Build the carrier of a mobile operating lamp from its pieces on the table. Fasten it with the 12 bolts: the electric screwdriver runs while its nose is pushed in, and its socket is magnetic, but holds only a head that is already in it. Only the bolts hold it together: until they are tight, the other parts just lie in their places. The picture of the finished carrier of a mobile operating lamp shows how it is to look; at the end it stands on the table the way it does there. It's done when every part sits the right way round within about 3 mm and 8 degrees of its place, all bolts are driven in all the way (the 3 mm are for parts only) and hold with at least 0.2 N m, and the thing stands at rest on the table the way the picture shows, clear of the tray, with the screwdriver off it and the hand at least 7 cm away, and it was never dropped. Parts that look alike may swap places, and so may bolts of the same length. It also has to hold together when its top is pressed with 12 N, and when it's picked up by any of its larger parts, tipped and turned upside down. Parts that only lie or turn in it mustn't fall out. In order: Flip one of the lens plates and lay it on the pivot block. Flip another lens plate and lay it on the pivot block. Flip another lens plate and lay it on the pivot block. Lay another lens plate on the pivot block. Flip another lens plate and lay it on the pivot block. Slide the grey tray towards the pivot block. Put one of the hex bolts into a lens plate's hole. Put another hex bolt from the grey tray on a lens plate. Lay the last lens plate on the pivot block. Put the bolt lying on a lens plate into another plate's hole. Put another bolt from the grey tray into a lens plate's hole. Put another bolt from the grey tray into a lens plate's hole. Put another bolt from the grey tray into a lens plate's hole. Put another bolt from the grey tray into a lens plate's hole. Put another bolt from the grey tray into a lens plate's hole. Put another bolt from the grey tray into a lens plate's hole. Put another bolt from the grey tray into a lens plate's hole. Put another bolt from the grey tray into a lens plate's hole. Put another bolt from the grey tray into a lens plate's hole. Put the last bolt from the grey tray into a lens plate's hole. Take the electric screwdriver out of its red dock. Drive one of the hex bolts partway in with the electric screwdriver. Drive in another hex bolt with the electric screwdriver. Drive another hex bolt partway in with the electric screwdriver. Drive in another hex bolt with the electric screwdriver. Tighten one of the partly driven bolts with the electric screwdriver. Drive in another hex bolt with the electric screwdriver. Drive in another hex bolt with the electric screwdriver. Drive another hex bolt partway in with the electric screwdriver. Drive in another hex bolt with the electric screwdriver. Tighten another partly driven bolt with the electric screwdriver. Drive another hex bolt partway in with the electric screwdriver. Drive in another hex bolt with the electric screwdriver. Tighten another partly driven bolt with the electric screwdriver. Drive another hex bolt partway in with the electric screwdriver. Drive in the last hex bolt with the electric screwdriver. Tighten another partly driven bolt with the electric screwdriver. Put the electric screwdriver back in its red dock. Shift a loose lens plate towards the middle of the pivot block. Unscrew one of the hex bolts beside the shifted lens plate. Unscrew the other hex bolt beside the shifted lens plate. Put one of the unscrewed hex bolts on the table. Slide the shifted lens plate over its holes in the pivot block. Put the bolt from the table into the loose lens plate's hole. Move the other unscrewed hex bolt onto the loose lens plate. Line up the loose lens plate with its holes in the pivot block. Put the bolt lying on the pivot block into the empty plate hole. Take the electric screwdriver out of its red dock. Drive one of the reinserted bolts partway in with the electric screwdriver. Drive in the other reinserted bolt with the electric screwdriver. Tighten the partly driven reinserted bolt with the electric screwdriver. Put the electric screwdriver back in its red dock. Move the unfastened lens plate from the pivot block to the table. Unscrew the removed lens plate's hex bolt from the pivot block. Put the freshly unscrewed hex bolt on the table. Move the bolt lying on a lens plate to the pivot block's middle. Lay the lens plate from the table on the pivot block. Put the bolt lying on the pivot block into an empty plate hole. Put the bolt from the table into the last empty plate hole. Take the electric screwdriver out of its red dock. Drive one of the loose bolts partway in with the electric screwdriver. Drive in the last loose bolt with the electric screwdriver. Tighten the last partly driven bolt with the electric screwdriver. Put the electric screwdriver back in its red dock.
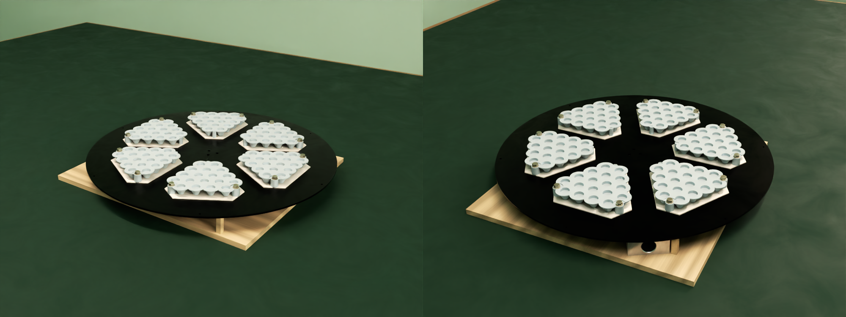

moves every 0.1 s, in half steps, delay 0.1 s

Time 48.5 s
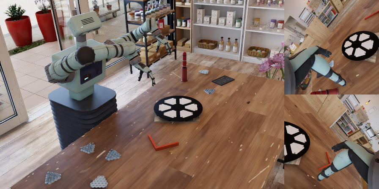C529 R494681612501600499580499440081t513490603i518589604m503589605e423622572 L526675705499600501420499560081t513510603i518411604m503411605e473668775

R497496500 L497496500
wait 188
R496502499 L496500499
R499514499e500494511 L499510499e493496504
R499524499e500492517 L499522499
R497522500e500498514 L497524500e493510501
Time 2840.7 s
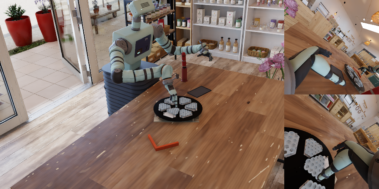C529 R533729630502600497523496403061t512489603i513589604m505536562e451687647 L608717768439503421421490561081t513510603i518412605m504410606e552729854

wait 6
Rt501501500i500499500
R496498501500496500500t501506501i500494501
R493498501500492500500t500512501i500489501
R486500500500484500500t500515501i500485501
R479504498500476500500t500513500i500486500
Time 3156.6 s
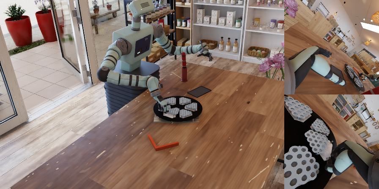C529 R517744628500600501557501418006t514526590i515553592m505537562e430683648 L607717768439503421421490561081t513510603i518412605m504410606e552729853

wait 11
Rt501505501i501495500
R500498500
R501498501i500495500
Rt500503500i501495500
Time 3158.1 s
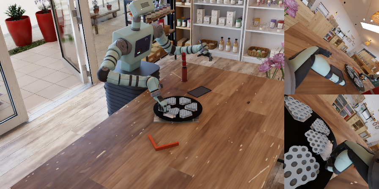C529 R517744628500600501557501418000t515530591i515549592m505537562e430683648 L607717768439503421421490561081t513510603i518412605m504410606e552729853

Rt500503500i501495500
Ri500497499
Rt500504499i500500499
Rt500500499i500498499
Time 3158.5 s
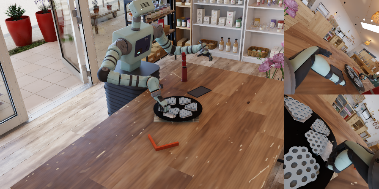C529 R517744628500600501557501418000t515532591i516546592m505537562e431683648 L608717768439503421421490561081t513510603i518412605m504410606e552729853

Rt500502498i501495498m500500499
Rm500500497
hold
Rm500500497
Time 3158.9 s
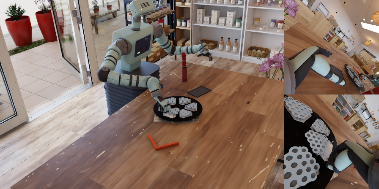C529 R517744628500600501557501418000t515532591i516546592m505537560e431683648 L608717768439503421421490561081t513510603i518412605m504410606e552729853

Rm500500497
Rt500503498
Rm500500498
Rm500500498
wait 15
Rt501502499
hold
hold
hold
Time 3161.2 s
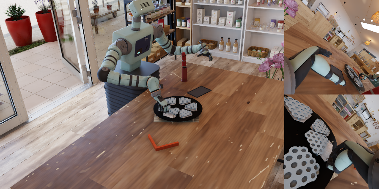C529 R517744628500600501557501418000t515532590i516546592m505537555e431683648 L608717768439503421421490561081t513510603i518412605m504410606e552729853

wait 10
Ri501495497
hold
hold
hold
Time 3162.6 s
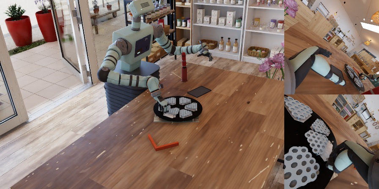C529 R517744628500600501557501418000t515532590i516546592m505537555e431683648 L608717768439503421421490561081t513510603i518412605m504410606e552729853

hold
hold
hold
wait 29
R497498503500494500500t500503499i500494497
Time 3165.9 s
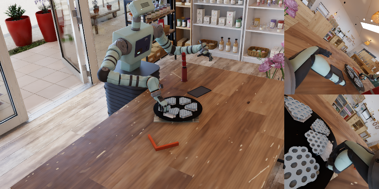C529 R517744628500600501557501418000t515532590i516546592m505537555e431683648 L608717768439503421421490561081t513510603i518412605m504410606e552729853

R497498503500482500500i501494496m500500499
R497498503500468500500t500504498m500501498
R497498503500452500500
R497498503500442500500
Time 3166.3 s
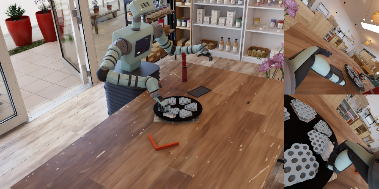C529 R517744628499600501571502430000t515532591i516546592m505538554e428681648 L608717768439503421421490561081t513510603i518412605m504410606e552729854

R496498501500440500500t501504498m500500499
R497496500501440499500
R499496501501440499500
R499496501499440499500
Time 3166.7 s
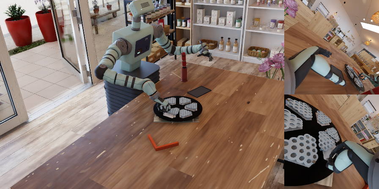C529 R516744628498600501595502468000t515532591i516546592m505538553e427678648 L608717768439503421421490561081t513510603i518412605m504410606e552729854

R499498501499438499500
R497498500500438500500
R499498501500440500500
R499496501500446500500
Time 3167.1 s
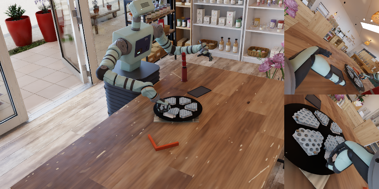C529 R516744628498600500599502515000t515532591i516546592m505538553e431683648 L608717768439503421421490561081t513510603i518412605m504410606e552729854

R499496501500458500500
R497496500500472500500
hold
R497498500500498500500
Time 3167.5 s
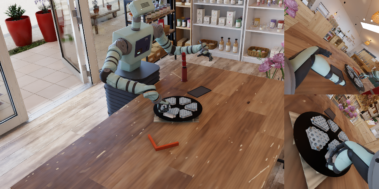C529 R516744627499600500591501542000t515532591i516546592m505538553e435686648 L608717768439503421421490561081t513510603i518412605m504410606e552729854

hold
hold
Ri500494497
hold
